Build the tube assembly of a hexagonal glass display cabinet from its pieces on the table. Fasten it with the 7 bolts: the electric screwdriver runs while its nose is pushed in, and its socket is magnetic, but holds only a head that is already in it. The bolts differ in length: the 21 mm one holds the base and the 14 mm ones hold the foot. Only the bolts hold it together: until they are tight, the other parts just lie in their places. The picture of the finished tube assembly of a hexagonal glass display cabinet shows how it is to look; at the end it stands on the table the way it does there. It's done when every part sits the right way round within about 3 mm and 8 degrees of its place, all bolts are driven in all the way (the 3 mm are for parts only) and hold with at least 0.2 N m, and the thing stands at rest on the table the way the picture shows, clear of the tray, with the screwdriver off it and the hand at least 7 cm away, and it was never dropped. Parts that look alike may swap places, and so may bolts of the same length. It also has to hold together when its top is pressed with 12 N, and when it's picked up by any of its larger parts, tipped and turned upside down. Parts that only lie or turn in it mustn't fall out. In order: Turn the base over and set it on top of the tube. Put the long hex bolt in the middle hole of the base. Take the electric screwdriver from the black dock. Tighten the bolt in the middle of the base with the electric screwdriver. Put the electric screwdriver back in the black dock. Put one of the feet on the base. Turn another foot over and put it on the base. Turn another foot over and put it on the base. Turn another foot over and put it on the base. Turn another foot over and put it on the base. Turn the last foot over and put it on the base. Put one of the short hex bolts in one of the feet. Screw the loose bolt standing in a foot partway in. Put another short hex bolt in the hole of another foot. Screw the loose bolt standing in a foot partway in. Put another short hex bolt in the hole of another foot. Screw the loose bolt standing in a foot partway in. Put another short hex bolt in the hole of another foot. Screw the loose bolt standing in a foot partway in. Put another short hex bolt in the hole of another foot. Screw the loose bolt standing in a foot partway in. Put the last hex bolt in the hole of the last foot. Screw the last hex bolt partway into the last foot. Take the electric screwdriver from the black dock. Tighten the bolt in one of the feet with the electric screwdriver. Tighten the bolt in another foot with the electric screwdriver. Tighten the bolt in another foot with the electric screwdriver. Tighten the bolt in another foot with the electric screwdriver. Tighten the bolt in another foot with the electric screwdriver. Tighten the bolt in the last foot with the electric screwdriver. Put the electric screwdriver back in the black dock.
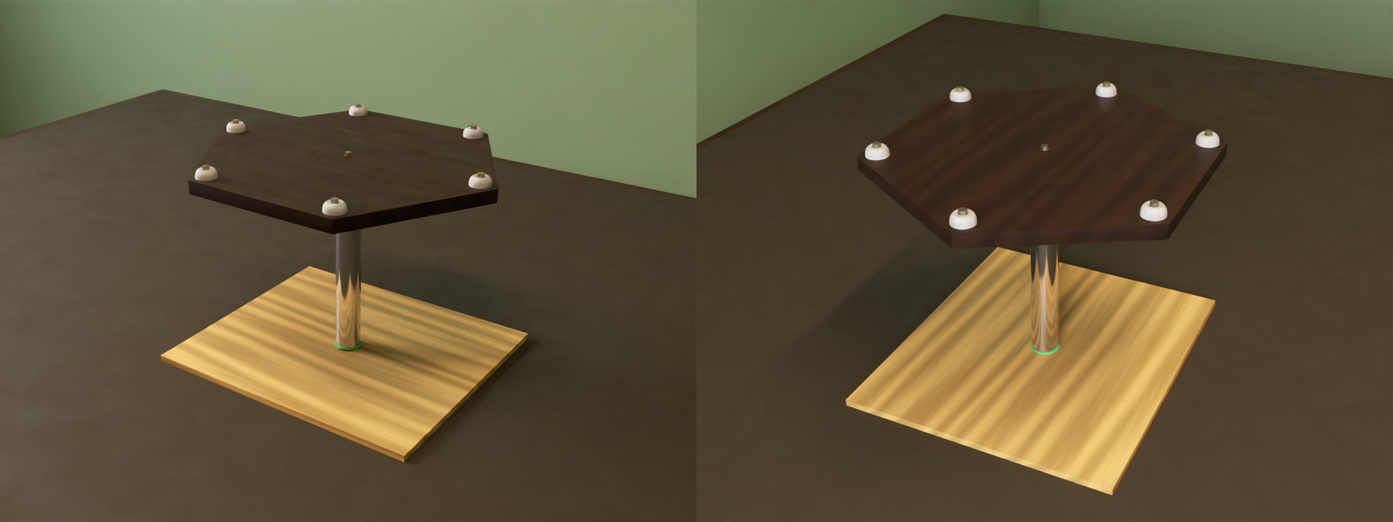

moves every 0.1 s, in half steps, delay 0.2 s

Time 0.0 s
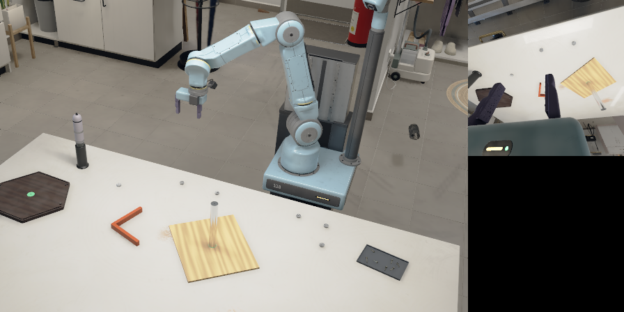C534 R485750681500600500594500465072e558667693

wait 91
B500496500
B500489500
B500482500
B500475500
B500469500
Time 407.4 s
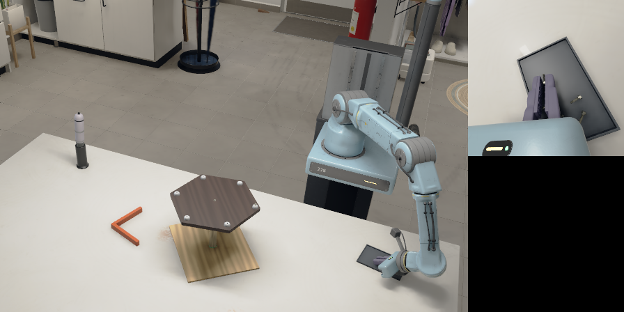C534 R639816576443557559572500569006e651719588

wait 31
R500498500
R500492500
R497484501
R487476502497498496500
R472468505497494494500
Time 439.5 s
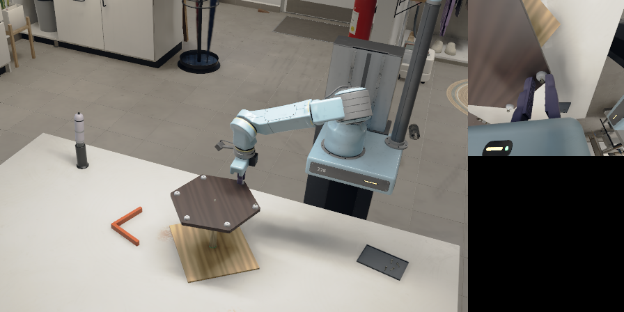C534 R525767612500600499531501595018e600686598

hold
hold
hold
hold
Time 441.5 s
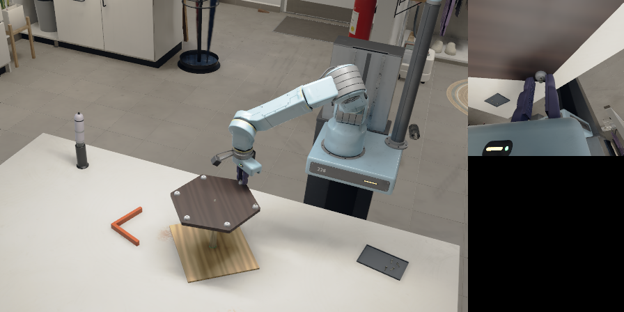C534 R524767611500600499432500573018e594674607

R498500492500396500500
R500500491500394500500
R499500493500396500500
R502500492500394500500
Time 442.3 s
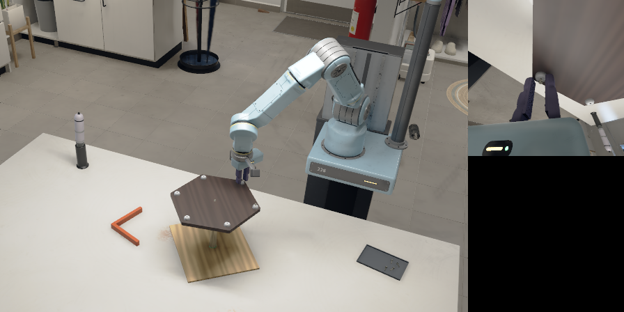C534 R524767608500600499429499430018e583662624

R508498498502394501500
R509498500501394498500
R508500502501394498500
R508500502500394500500
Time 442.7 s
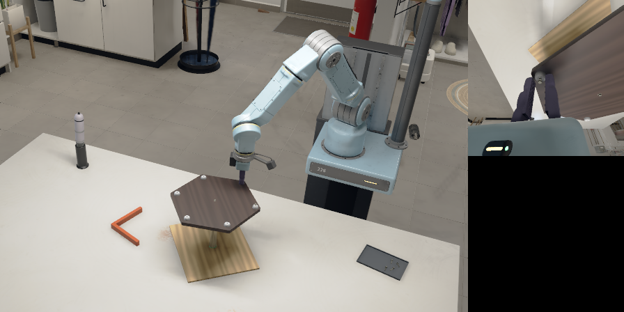C534 R526767608500600500500500400018e579659631

R509500505500396500500
R506500506500394500500
R503500506500396500500
R502500508500396500500
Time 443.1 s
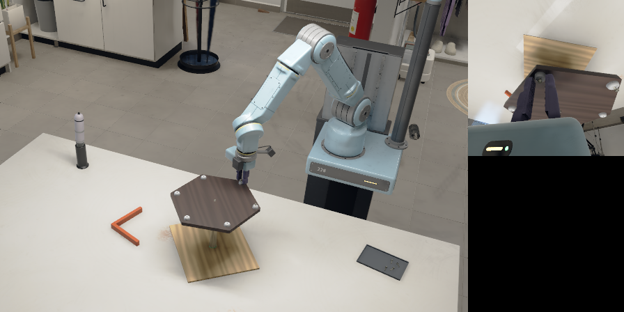C534 R527767608500600500572500430018e574657639

R502500508500396500500
R502500508498394499500
R500500509498394499500
R495500509500396500500
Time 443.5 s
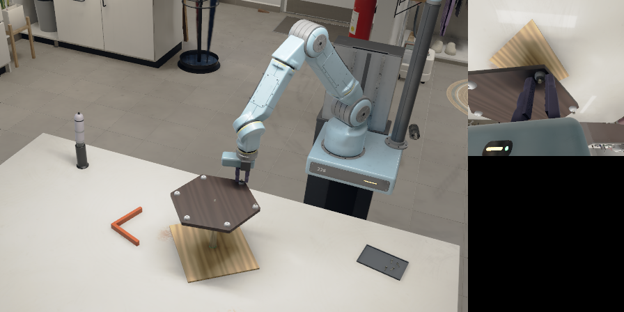C534 R528767610500600500600500503018e569656646

R494500506500396500500
R494500506500394500500
R493500505500396500500
R492500502500396500500
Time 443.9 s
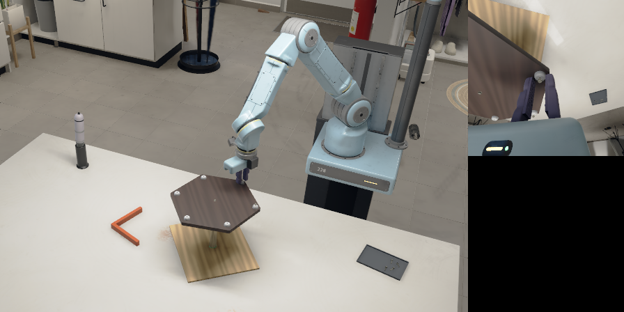C534 R527767612500600500567500574018e564656654

R492500502500394500500
R492500502500394500500
R492500498498400499500
R495502497501422498500
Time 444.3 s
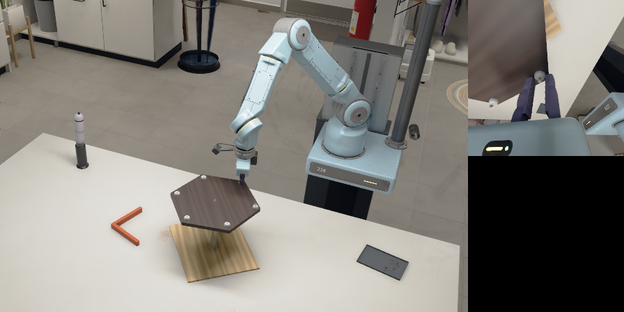C534 R525767612500600500494500600018e558658660

R496500498500446500500
R499500497500474500500
hold
hold
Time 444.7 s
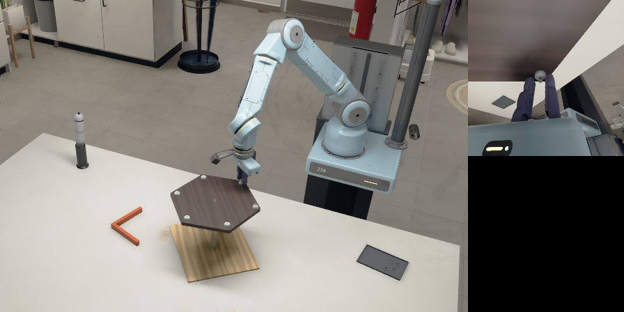C534 R524767612500600500445500583018e554661665

hold
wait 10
R501500498
R502500496
R501500494
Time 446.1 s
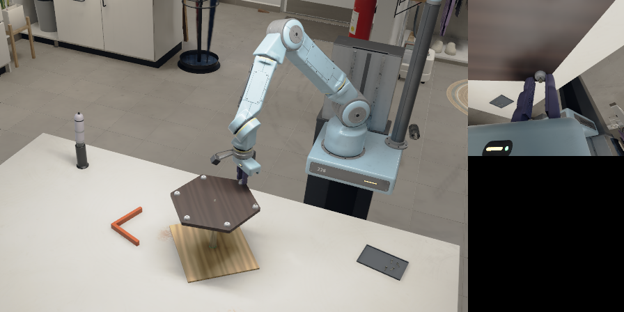C534 R524767612500600500445500583018e554661665

R501500494
hold
hold
R500498500500500500482
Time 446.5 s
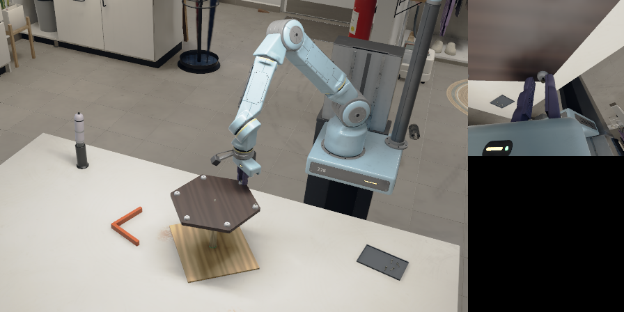C534 R524767611500600500445500583018e554661664

hold
R500500500
hold
hold
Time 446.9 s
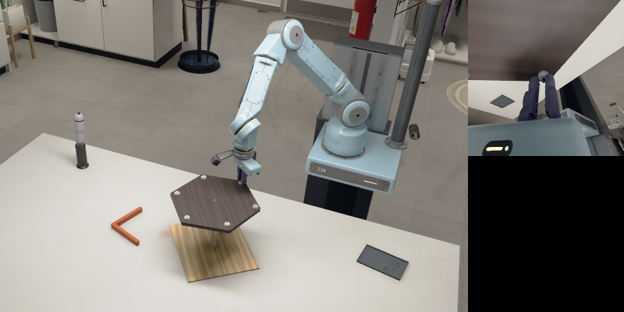C534 R525767610500600500445500583007e554661664

hold
hold
hold
hold
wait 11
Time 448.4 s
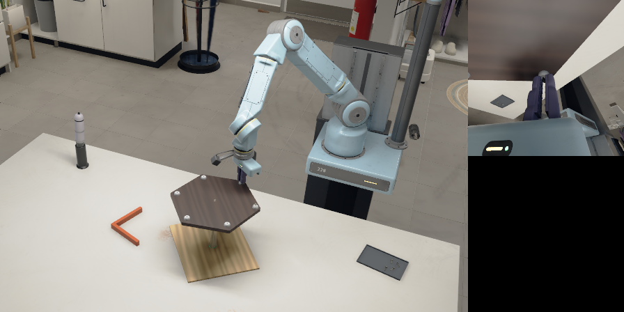C534 R525767610500600500445500583006e554661664

hold
hold
R499502502502510501500
R500502500504530502500
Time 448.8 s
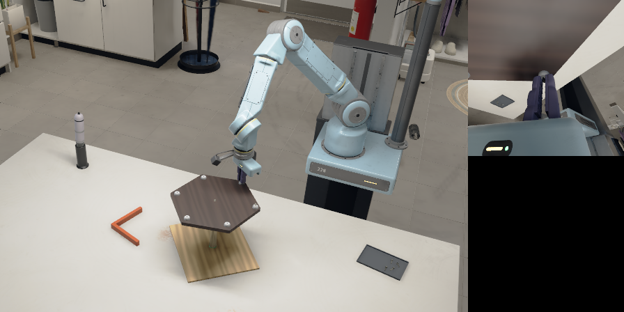C534 R525767610500600500445500583006e554661664

R502504501505558503500
R502504501504584502500
R502504501502602501500
R502504501500608500500
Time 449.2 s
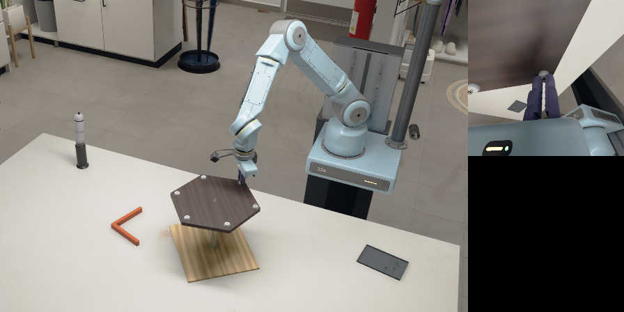C534 R525767611499600503472497596006e556660661

R503504499500606500500
R503504499502608501500
R501504498502606501500
R501504498500608500500
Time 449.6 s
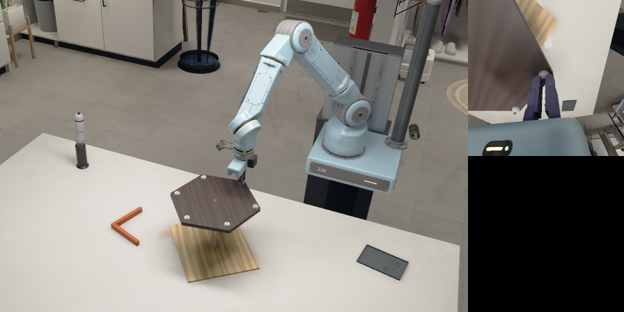C534 R525767611502600502550497587006e560659656

R501504498500608500500
R502504496502608501500
R500506496502608501500
R499506497502608501500
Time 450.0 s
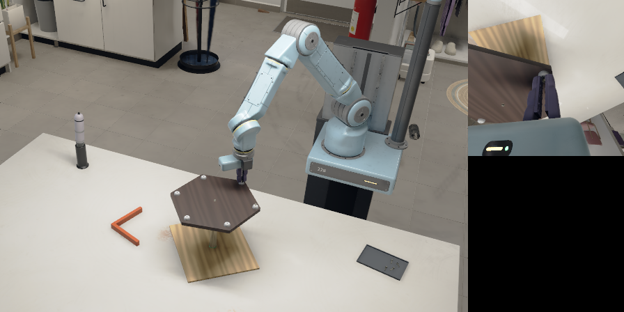C534 R526767610504600500597496525006e564657651

R499506497500608500500
R497506496500608500500
R497506496501608498500
R497504496503608499500
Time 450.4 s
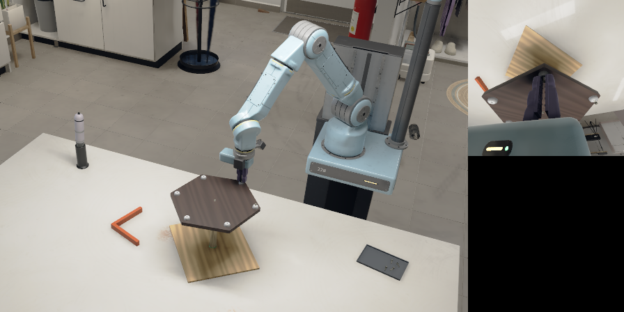C534 R526767610503600498585496448006e569656645

R496504498502608501500
R496504498500610500500
R496504498500606500500
R496504500500608500500
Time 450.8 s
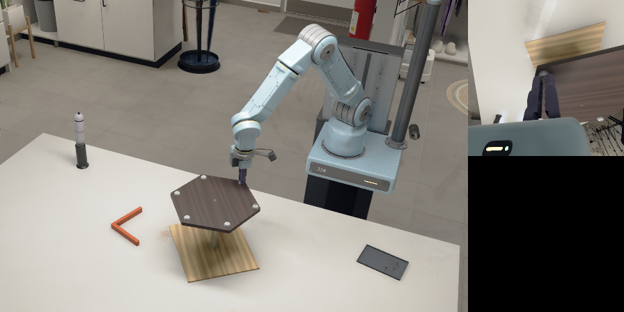C534 R526767609501600497521497402006e575657638

R496504500500610500500
R496504500500606500500
R497504501500608500500
R496504503502608501500
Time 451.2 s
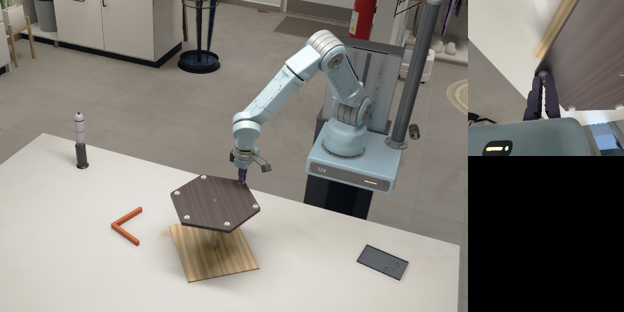C534 R525767609499600497444497417006e581658630

R496504503500608500500
R498504504500608500500
R498504504500606500500
R499504502502606501500
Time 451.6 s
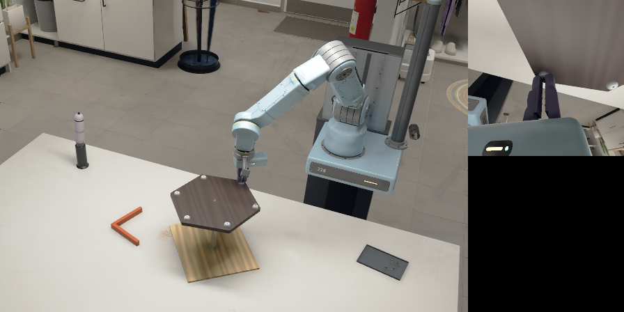C534 R525767609498600499401497484006e587663621

R501504503502610501500
R501504503502608501500
R501504503499606502500
R502504501499608502500
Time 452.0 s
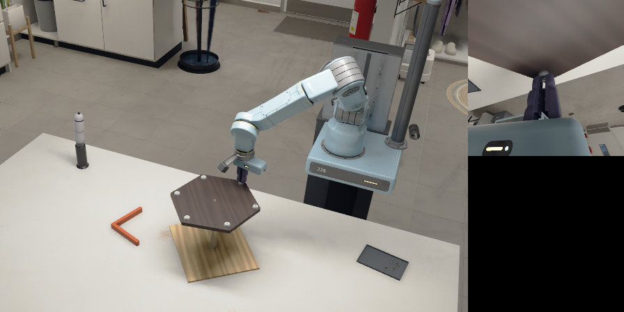C534 R525767610498600502420498560006e593670611

R502504501502608501500
R503504499502608501500
R503504499500598500500
R501504498500576500500
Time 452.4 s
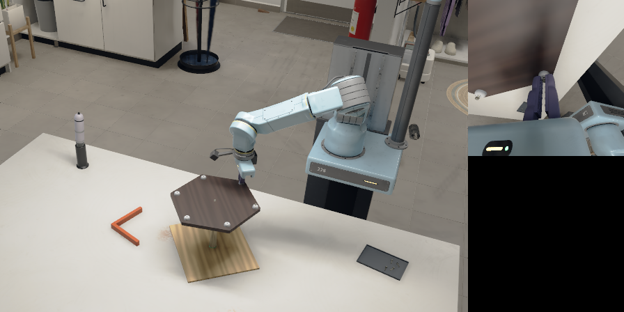C534 R525767611500600503487497599006e598680602

R501504498500550500500
R501504498499524502500e507522488
hold
hold
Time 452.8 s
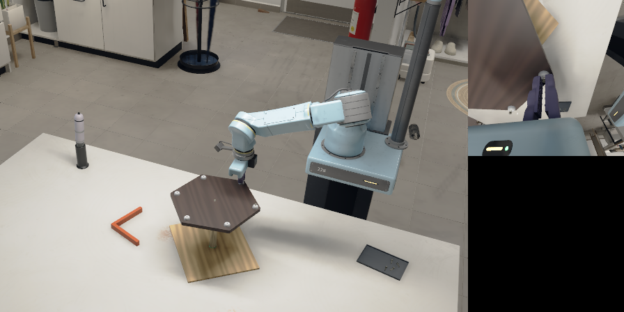C534 R525767611501600503535497594006e600688597

hold
hold
hold
hold
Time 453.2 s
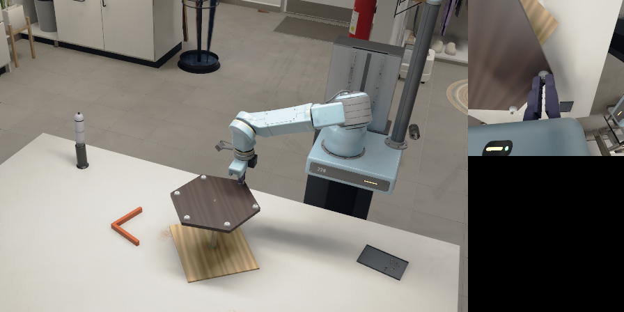C534 R525767611501600502536498593006e601689596

hold
hold
hold
hold
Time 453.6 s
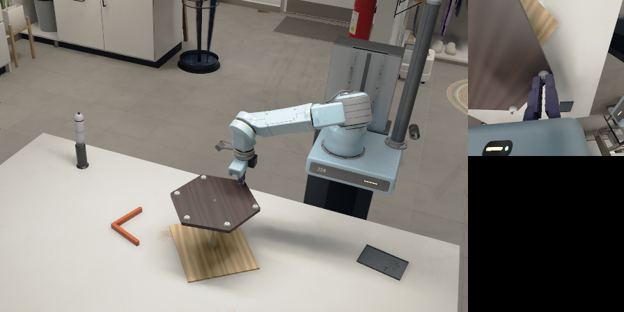C534 R525767611501600502536498593006e601689596

hold
R499502497
R498498499e503508495
R500496500500500500500
hold
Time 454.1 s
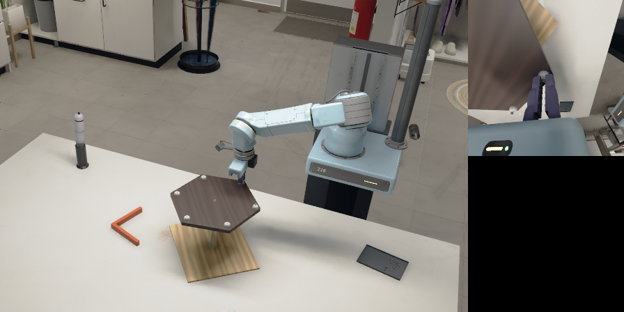C534 R525767611501600502536497593006e601689596

R500496500
hold
hold
hold
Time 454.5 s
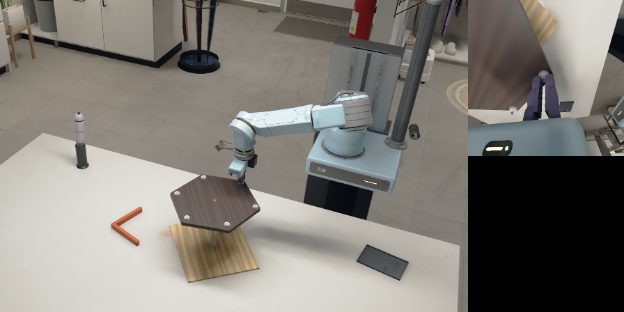C534 R525766611501600502536497593006e601690595

hold
hold
hold
hold
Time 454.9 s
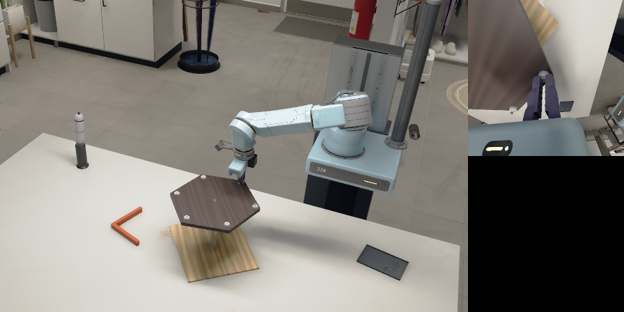C534 R525766611501600502536497593006e601690595

hold
hold
hold
R500498500
